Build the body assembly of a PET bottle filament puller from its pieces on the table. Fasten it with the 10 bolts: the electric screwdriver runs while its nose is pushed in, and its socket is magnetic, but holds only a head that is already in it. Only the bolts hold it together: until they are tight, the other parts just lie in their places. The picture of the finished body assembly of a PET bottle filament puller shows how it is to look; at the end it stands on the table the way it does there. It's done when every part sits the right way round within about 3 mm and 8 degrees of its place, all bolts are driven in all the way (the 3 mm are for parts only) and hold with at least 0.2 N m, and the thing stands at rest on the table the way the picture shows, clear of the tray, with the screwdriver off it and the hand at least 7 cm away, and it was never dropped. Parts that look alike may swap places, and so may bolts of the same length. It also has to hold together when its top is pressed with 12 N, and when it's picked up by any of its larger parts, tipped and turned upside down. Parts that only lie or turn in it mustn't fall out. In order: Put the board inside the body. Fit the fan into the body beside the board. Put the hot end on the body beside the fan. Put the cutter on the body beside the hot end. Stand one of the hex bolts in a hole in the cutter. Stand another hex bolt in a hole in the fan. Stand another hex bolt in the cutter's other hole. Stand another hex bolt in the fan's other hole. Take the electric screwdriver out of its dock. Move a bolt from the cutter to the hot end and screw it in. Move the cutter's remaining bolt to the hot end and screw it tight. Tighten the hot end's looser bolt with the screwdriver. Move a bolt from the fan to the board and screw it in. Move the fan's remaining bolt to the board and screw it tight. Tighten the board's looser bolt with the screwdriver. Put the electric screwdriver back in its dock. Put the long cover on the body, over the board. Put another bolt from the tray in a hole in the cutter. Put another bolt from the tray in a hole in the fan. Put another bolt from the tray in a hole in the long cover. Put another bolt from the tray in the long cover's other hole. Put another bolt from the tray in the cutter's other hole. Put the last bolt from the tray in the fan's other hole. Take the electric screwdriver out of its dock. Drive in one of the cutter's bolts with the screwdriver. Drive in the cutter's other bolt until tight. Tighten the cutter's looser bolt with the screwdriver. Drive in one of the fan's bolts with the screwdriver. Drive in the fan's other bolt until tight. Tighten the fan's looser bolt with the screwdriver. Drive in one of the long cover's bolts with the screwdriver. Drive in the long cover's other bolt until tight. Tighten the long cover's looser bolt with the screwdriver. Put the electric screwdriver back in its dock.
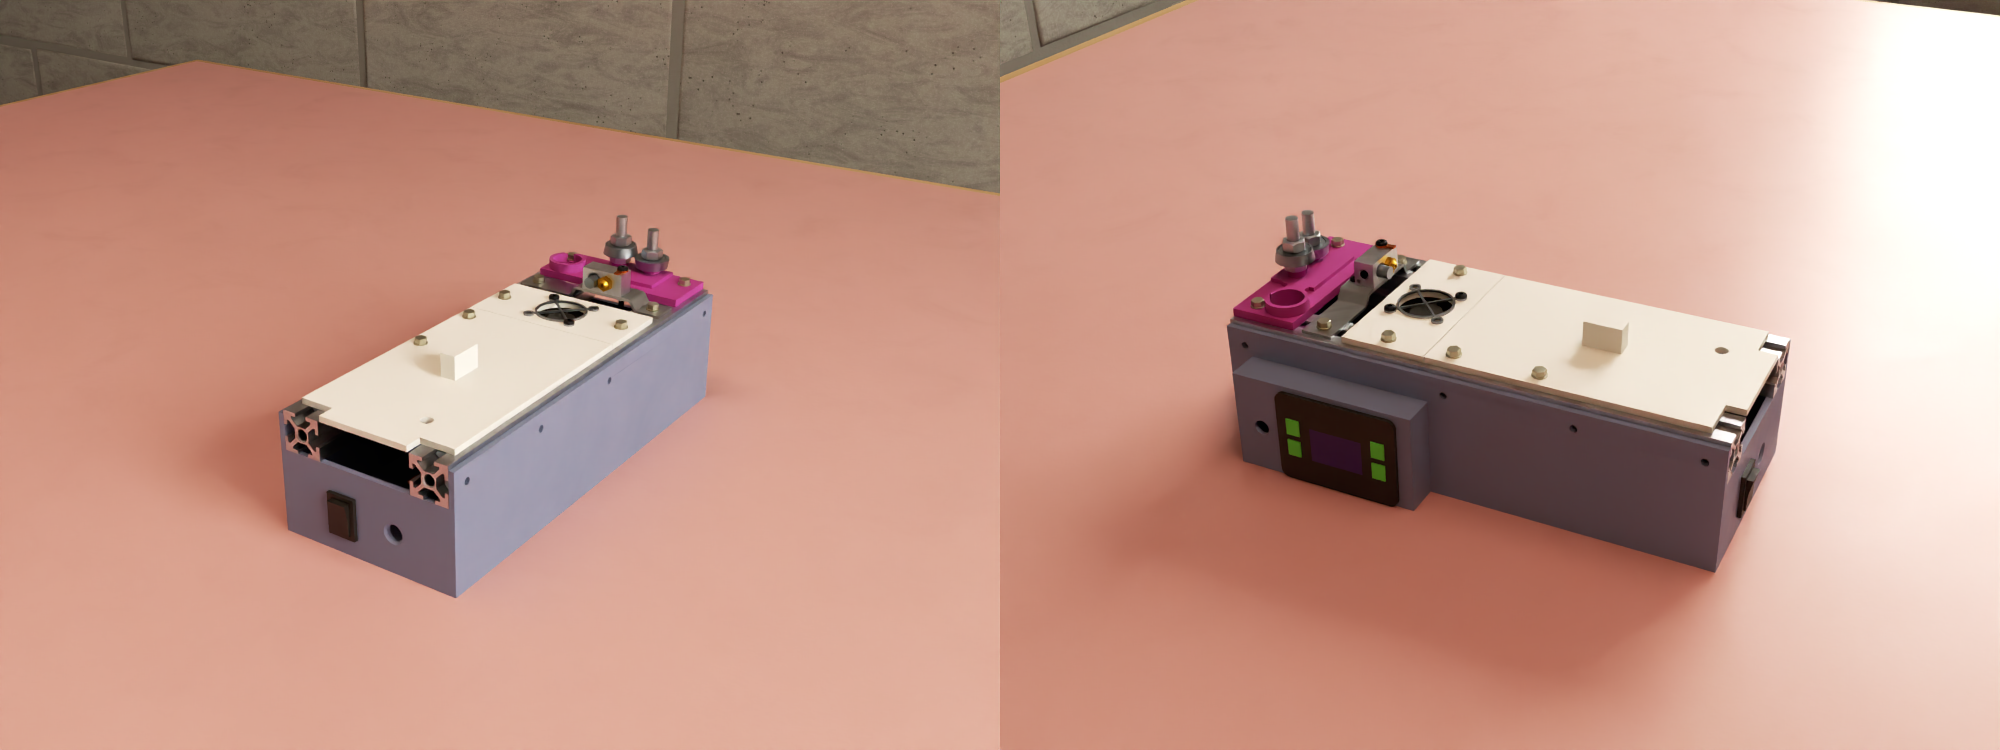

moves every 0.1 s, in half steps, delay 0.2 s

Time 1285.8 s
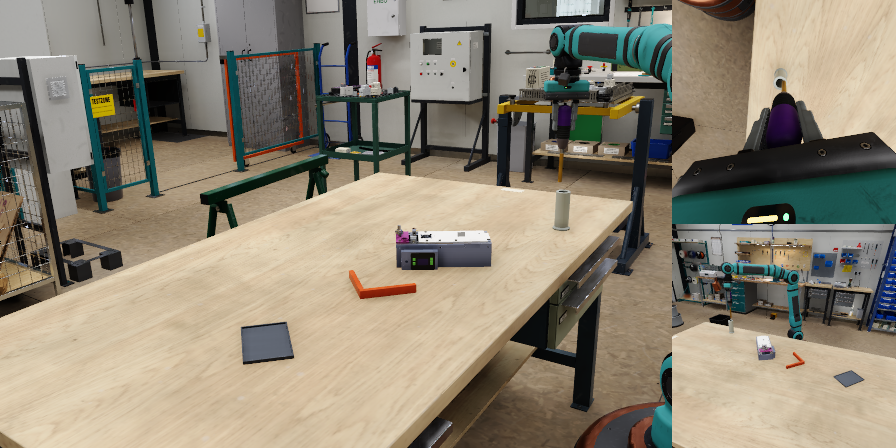C517 R651577694499600500402499519035

R503596495
R503592493
R503578495500502500500
R502552498
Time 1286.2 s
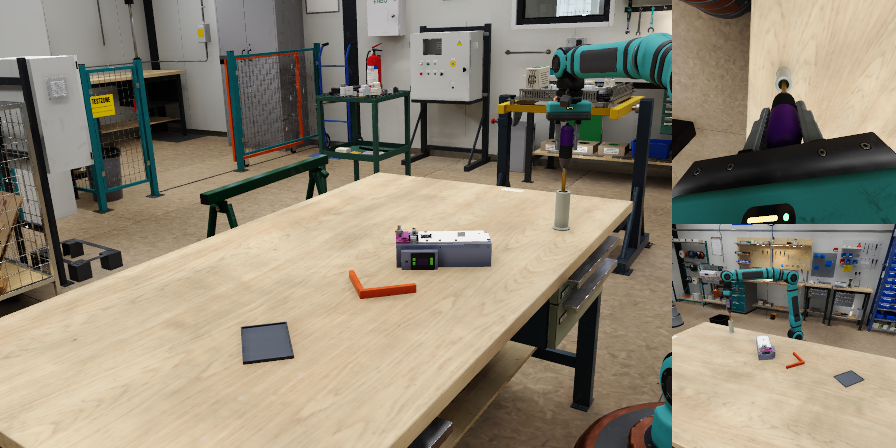C517 R653593695500600500402499520035

R502524498
hold
hold
hold
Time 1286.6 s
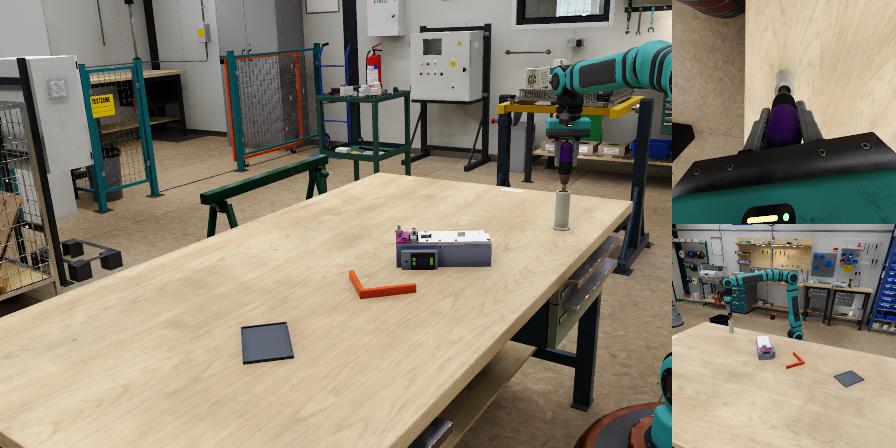C517 R653602695500600500402500521035

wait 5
R502502498
R499512496502498500500
R499520496
R499520496
R499518496
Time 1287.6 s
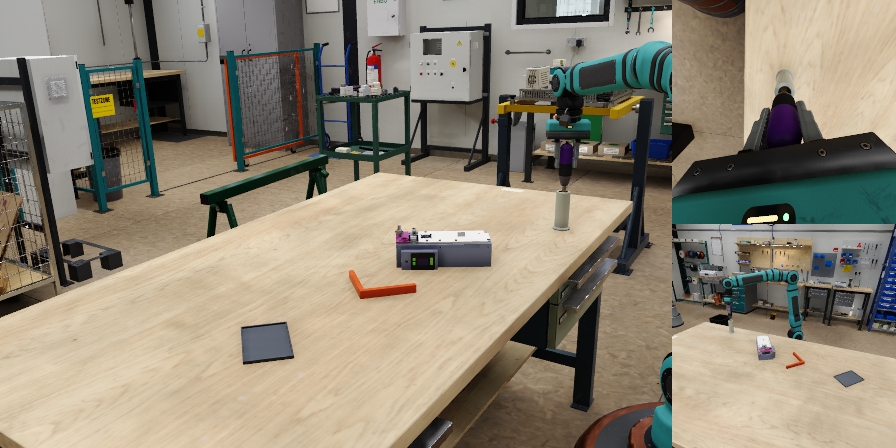C517 R653604695500600500402500521035

R499518496
R499516496
R502514498
R502508498
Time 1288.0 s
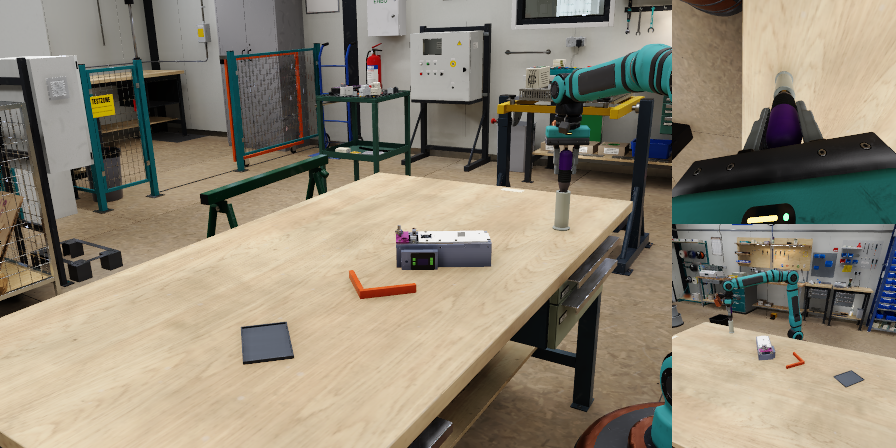C517 R653608695500600501402500520035

R502504498
hold
R501498496
hold
hold
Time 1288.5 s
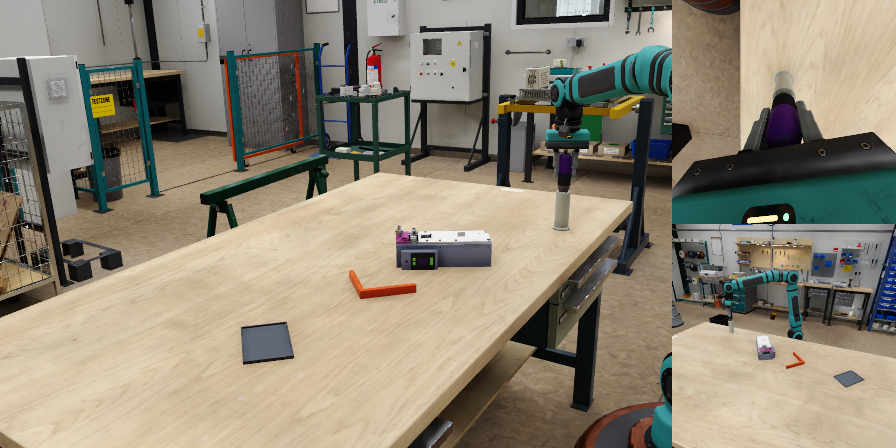C517 R653610695500600502402499520035

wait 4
R501500496498500500528
hold
hold
hold
R502488498
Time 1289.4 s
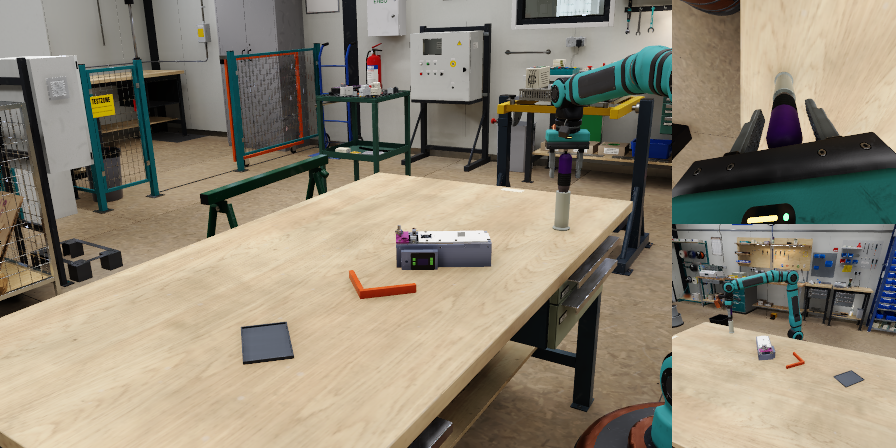C517 R653610695499600501402499520063

R502468498
R502442498
R500418500
R500406500
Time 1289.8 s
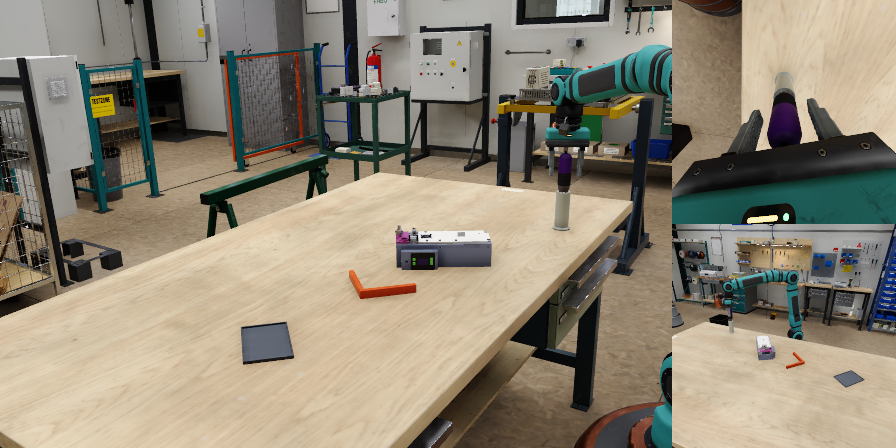C517 R653607695500600501402499520063

R500402500
R502412498
R502426498
R501448496
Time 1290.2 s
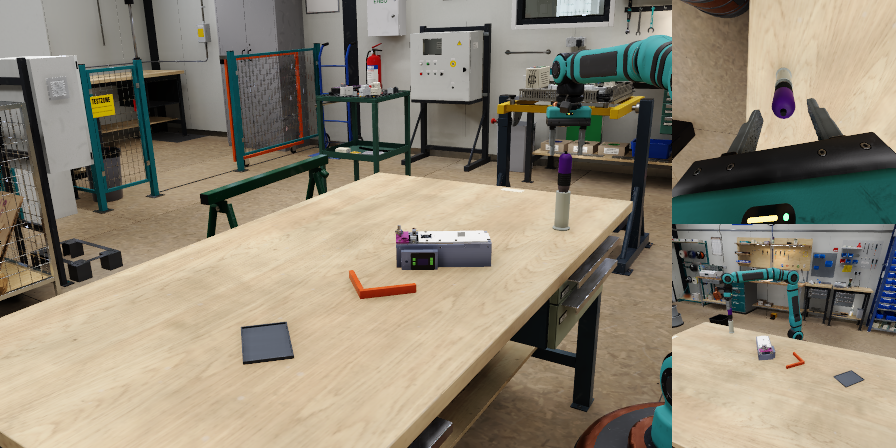C517 R652592695499600501402499520063

hold
hold
R502496498
hold
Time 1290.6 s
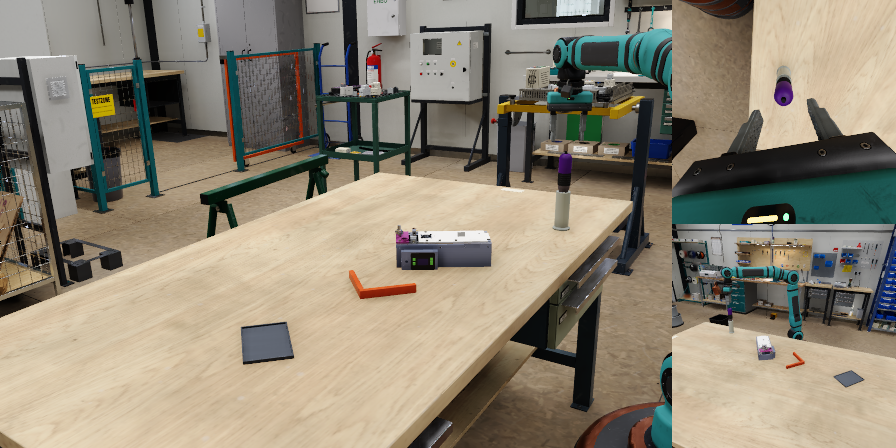C517 R653584695499600501402499520063

hold
hold
hold
hold
